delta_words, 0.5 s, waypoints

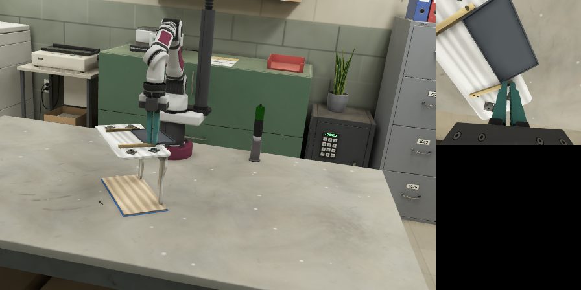R -156 457 1355, 0 100 0, 100 0 -9, 5. Camera 669, 3 32 95, 100 -9 0

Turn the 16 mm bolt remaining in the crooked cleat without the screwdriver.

R down 1 near 1 ccw 40 close 5
